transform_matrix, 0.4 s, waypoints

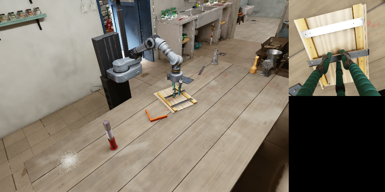R 560 164 819, 0 0 -100, 23 -97 0, 34. Base. Camera 1295 -756 1657, -64 51 -58, 68 73 -10
matrix: 0.972 0.233 0.000 0.560 0.233 -0.972 -0.001 0.164 0.000 0.001 -1.000 0.819; gripper: 0.034
base: 0.000 0.000 0.000

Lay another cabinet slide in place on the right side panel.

matrix: 0.972 0.234 0.002 0.559 0.234 -0.972 0.001 0.163 0.002 0.000 -1.000 0.805; gripper: 0.026
